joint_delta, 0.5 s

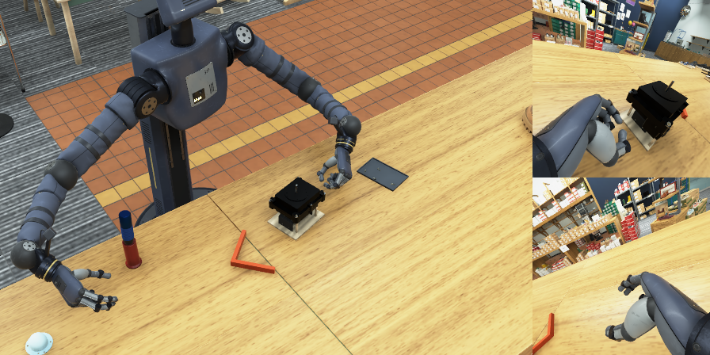R joints -9 70 33 50 121 -72 -4, 440 -682 139, 42 75 -50, 86 -51 -3, 68, tips 15 5 125, 24 88 126, 6 88 125, -10 40 66, -21 39 60. L joints 43 31 -41 83 91 -56 16, 582 54 61, -31 -73 -61, -92 40 0, 4, tips 18 -33 107, 18 -61 108, 6 -43 74, -10 -40 66, -21 -39 60. Torso joints 580. Base. Camera 1391 -1172 1415, -48 56 -67, 76 64 -1

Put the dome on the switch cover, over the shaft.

R562600341425429564488501t500500500i500501500m500500500r500501500l500500500 L500500500500500500501499t500500500i500500500m500500500r500500500l500500499 T499 B500500500
